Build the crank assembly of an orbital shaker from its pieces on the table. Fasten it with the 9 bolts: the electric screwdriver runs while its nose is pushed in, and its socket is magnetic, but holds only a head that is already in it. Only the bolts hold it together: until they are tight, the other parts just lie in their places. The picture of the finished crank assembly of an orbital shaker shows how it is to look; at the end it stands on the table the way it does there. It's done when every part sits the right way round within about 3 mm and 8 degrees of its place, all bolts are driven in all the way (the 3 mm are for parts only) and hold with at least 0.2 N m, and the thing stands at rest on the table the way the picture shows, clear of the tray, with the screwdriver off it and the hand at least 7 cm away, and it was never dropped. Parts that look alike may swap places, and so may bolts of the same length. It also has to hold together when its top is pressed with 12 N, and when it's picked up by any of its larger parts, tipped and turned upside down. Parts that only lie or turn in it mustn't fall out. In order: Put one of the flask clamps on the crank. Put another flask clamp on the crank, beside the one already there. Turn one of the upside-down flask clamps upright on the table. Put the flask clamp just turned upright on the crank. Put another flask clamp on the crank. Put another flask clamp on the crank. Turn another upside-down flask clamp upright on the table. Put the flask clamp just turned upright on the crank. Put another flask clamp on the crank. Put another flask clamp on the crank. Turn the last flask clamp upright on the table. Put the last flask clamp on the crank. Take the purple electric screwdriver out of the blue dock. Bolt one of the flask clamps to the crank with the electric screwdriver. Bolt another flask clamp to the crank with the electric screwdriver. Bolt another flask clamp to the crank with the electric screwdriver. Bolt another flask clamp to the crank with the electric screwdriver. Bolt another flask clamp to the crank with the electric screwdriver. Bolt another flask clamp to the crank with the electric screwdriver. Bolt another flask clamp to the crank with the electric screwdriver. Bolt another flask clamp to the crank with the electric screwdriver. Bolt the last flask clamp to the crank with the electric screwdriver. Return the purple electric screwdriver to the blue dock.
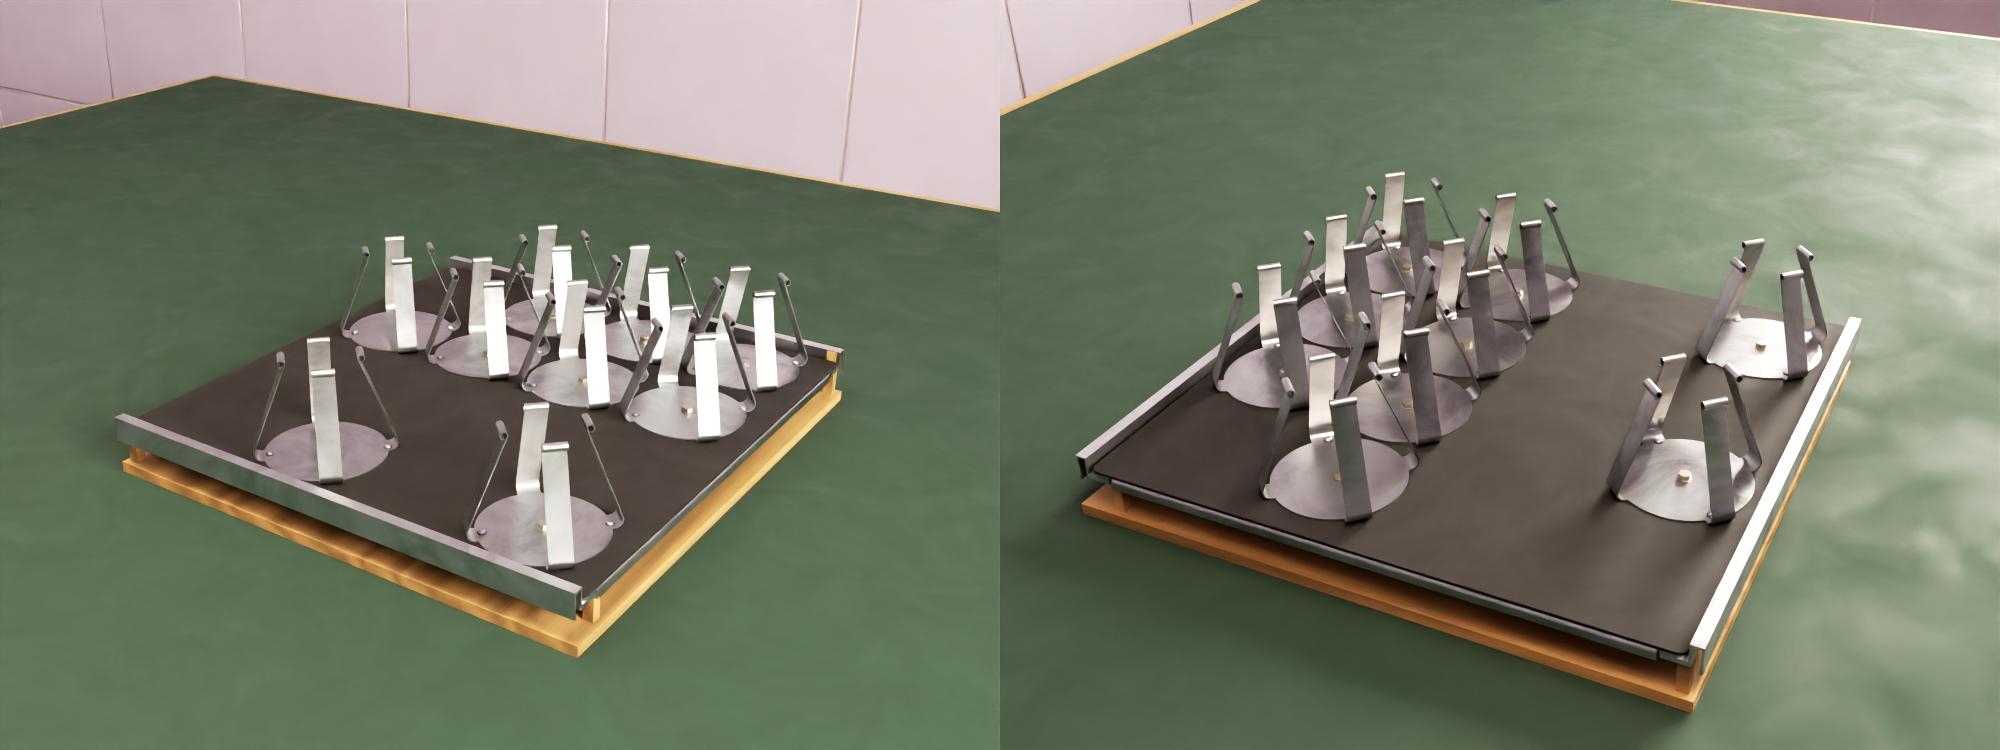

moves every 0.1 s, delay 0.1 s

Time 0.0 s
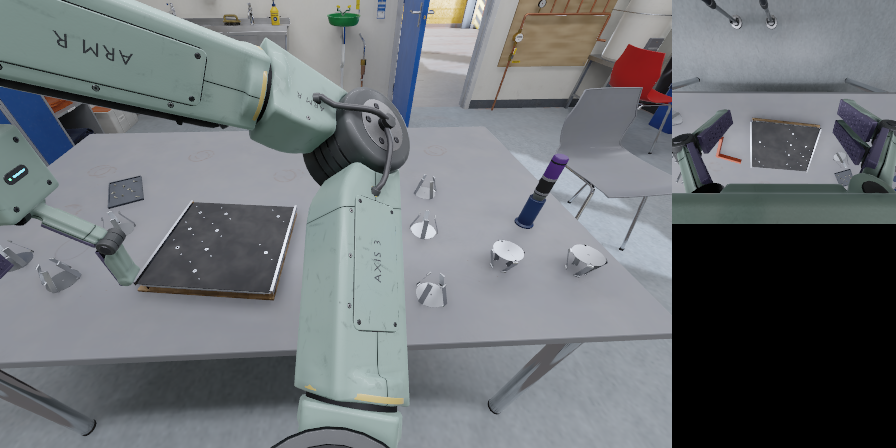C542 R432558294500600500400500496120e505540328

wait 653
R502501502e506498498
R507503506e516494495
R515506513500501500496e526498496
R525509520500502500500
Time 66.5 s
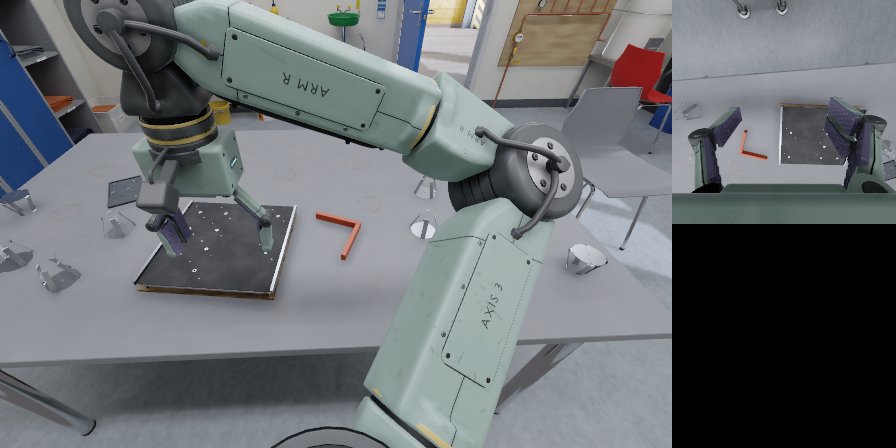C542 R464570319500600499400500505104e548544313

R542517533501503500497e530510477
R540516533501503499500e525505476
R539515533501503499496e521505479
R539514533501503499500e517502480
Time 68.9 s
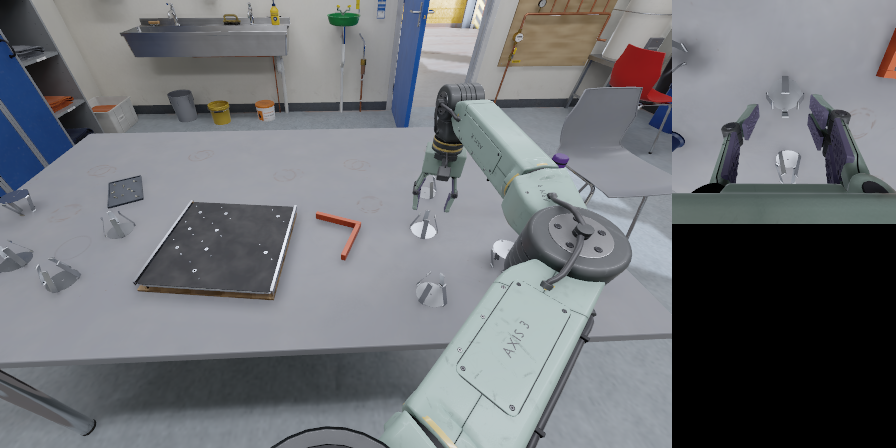C542 R560614395500600499404500529064e564565307

R499501501500500500497
hold
R499500500
hold
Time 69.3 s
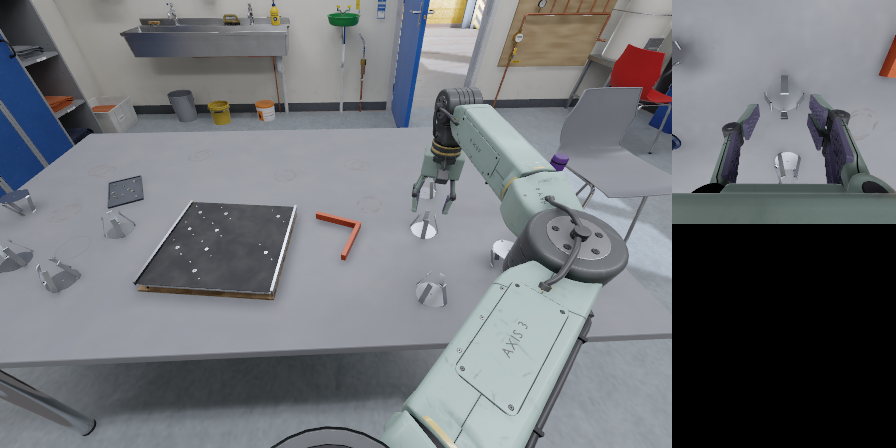C542 R560616396500600499404500529062e564566307

hold
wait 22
R500504501
R500508502
R501514503500501500500
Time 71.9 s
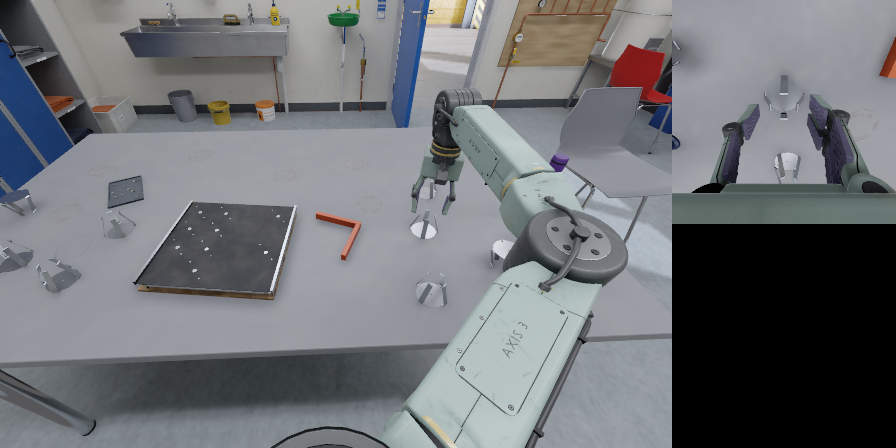C542 R560617396500600499404500530062e565566307

R502515504
R501512503
R500508501
R500505500
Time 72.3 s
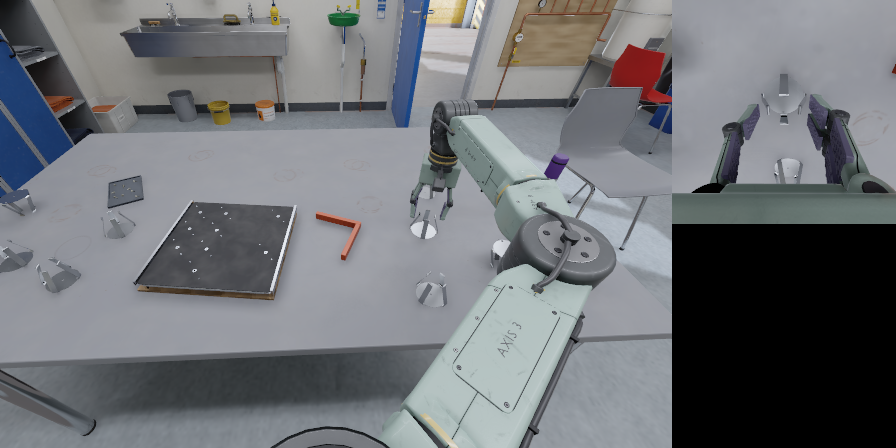C542 R560622397500600499405500530062e564569308

R501503500
hold
hold
R500500500500500500474
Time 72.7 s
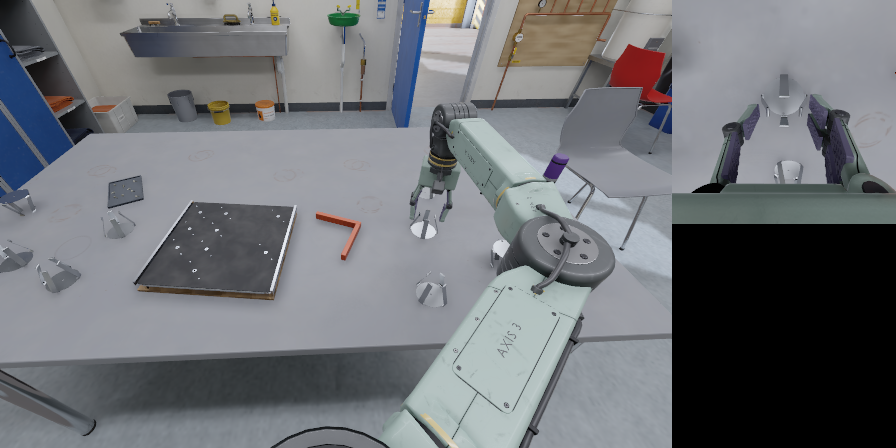C542 R560623397500600500405500530062e564569308

hold
hold
hold
hold
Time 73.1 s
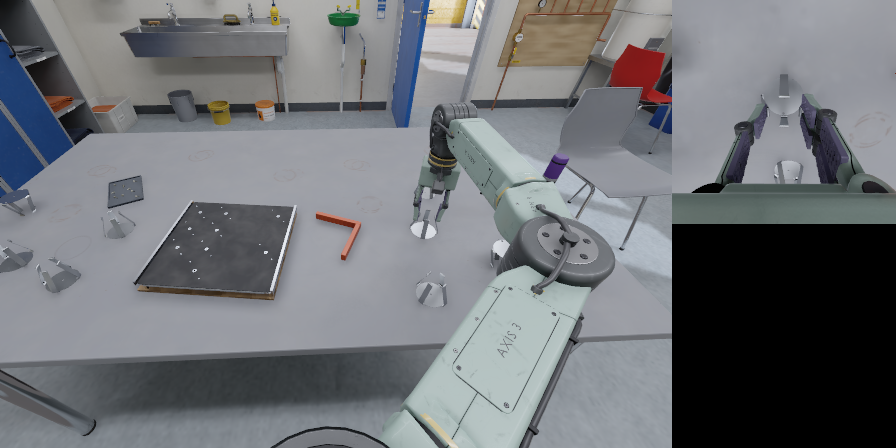C542 R560623397500600500405500530043e564569308

hold
hold
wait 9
R500495500
R500487500
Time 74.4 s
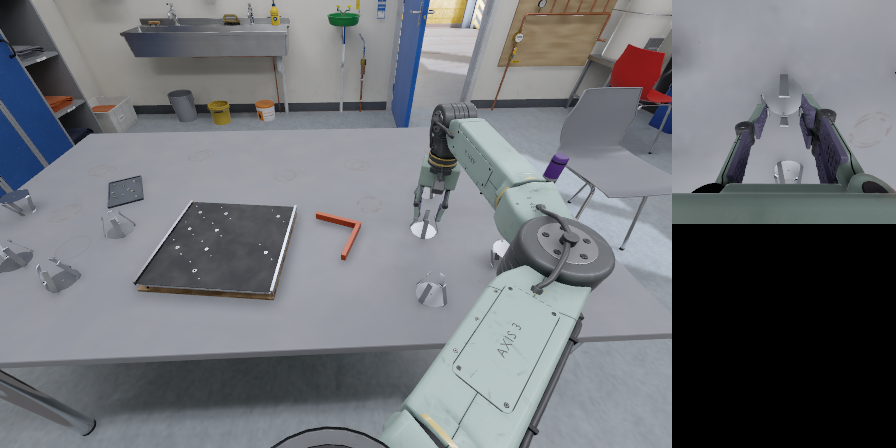C542 R560623397500600499405500530042e564569308

R499474499
R498463499
R494455499500502500500
R488452499500505500500
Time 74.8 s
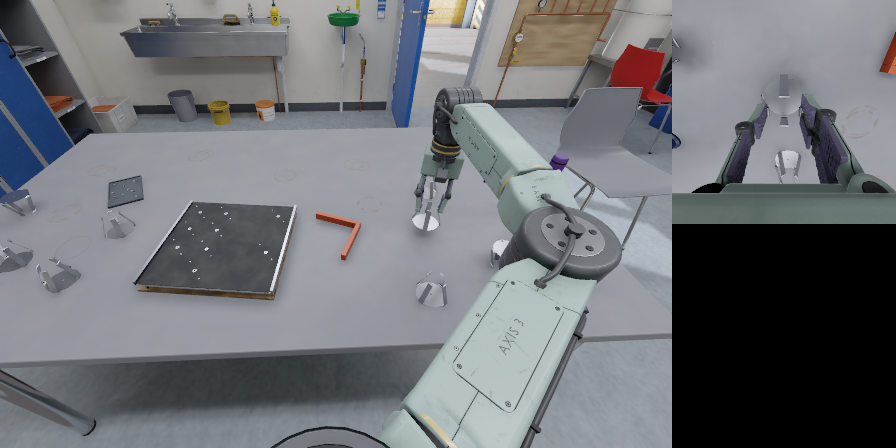C542 R560613397500600500405500530042e563564308

R476464497500510500500
R465481494500515500500
R460493492500518500500
R458497492499519500500
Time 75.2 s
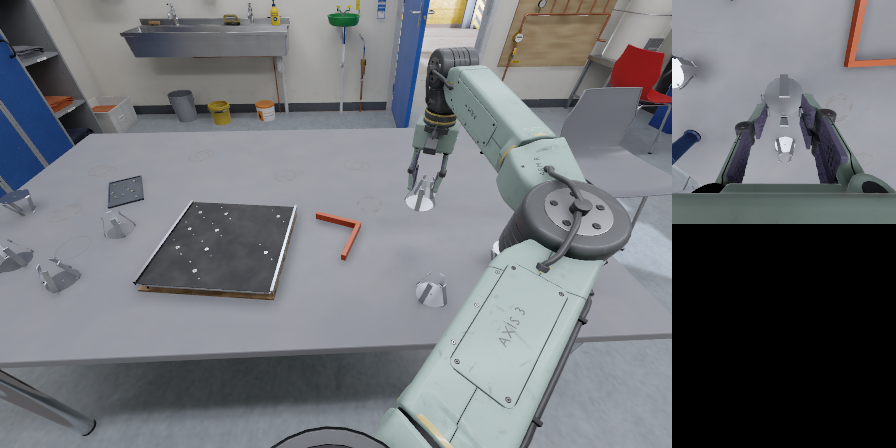C542 R550598396500600500410500544042e561556308

R458499492499518501500
R458500492500518501500
R459500492500518500500
R459500492500518500500
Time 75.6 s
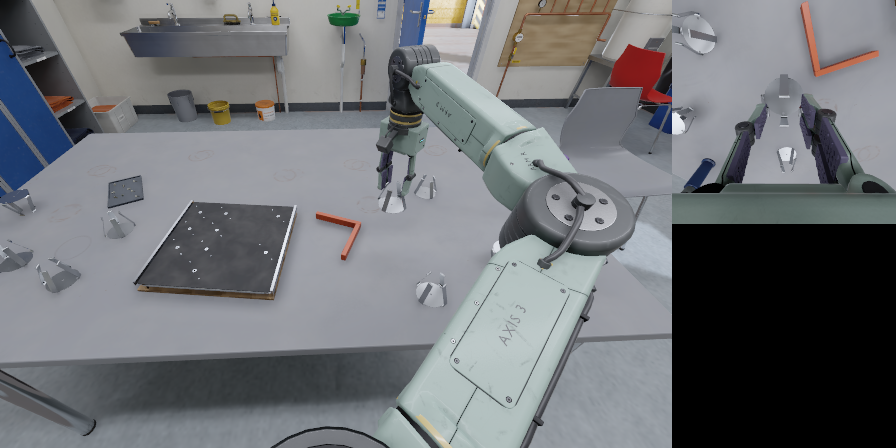C542 R532597392500600500426500567042e560554308

R458501492500519501500
R458500493500519501500
R457499492499519501500
R458498492499518500500
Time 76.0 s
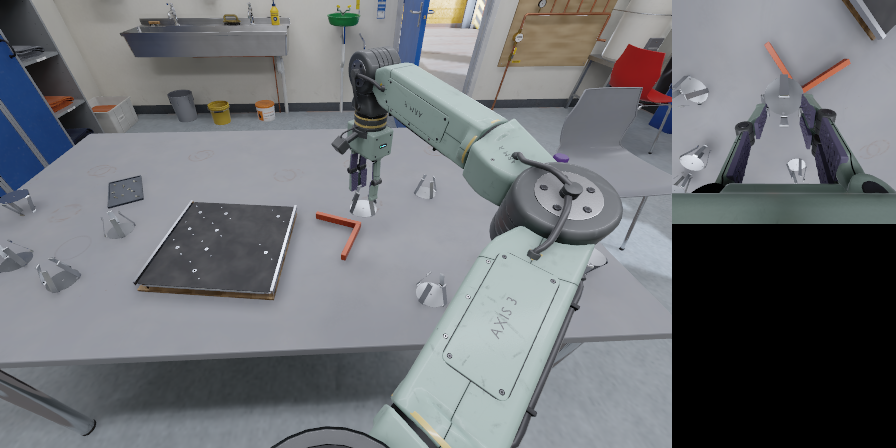C542 R514597389500600500447500585042e556552311

R459499492500518500500
R457501492500519500500
R458501492500518501500
R457500492500518501500
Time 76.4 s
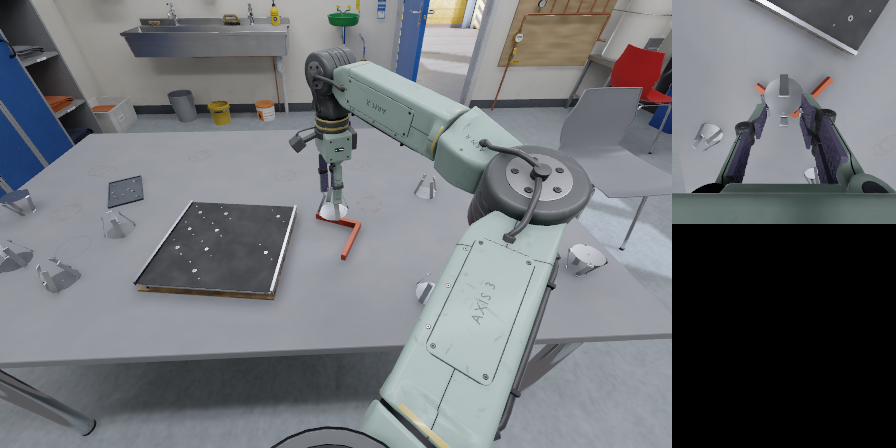C542 R496597386501600500472500596042e550550315

R459499492500519500500
R458500493500519500500
R458500493500518500500
R457500493500518500500
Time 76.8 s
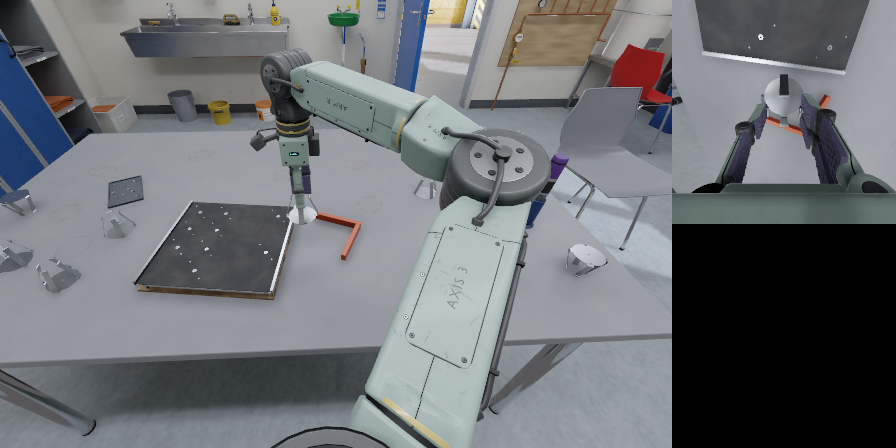C542 R478597383501600500499500600042e541547319

R457500493500519501500
R457500492501519501500e476502512
R457500492501519500500
R458500493500518500500
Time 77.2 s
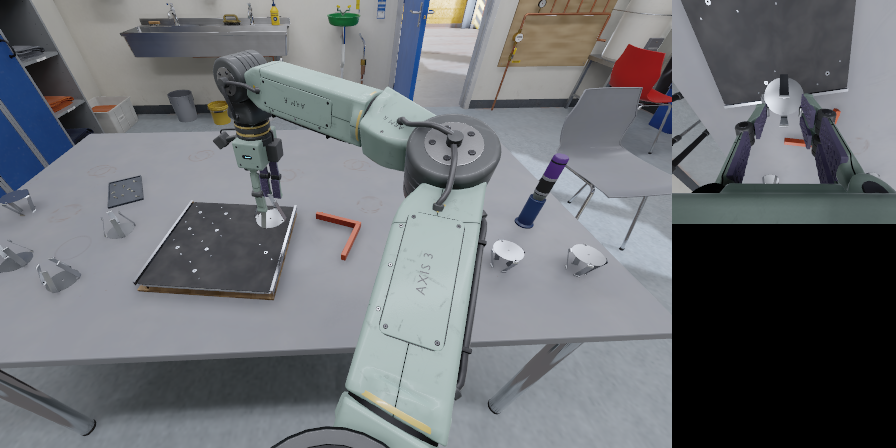C542 R459597380500600500527500596042e530546324

R457500493500518501500
R457500492500518501500
R456500493500519500500
R456500493500519500500
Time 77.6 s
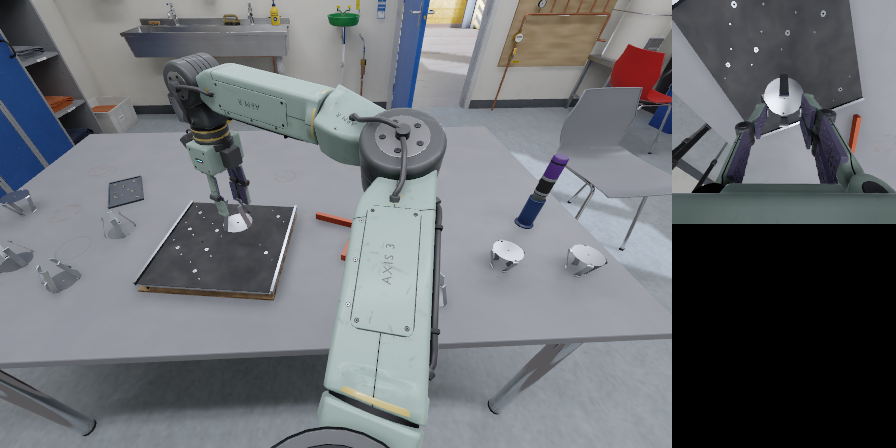C542 R441598377500600500551500586042e517545328

R460500493501517500500
R465500492501516500500
R476502494500512500500
R486505496500507501500
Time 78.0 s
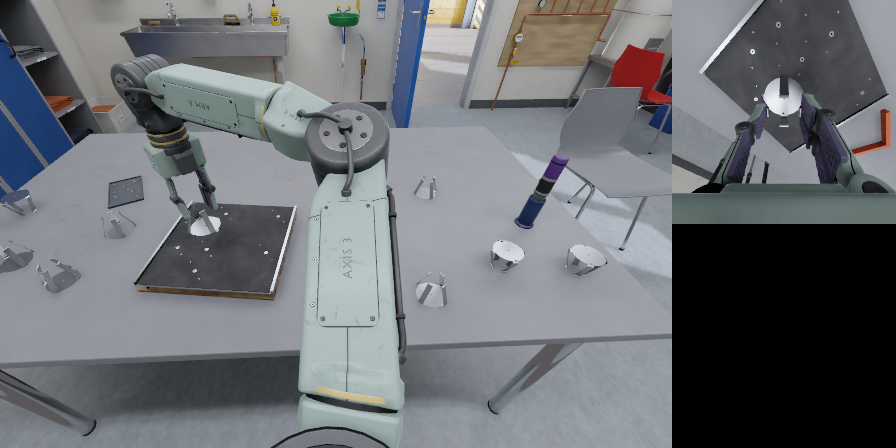C542 R424598374501600500572499569042e502544330

R494505499
hold
hold
hold
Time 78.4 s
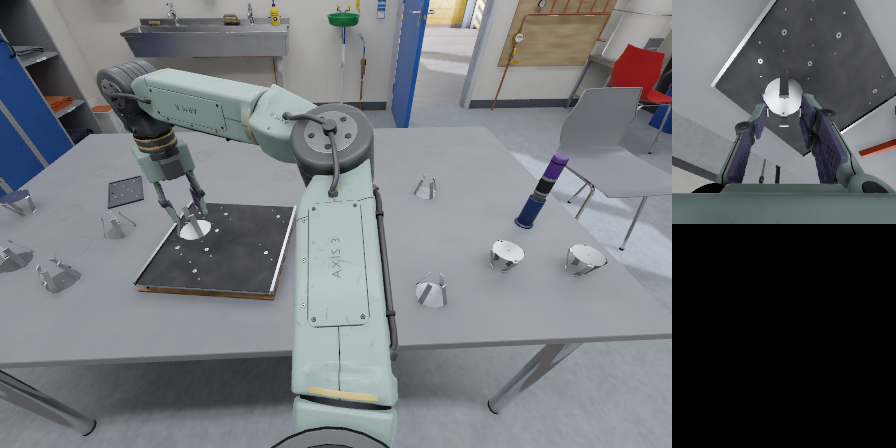C542 R420599373500600500576500565042e499545330

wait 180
R501503500
R502506502500501500500
R502513503
R502520502
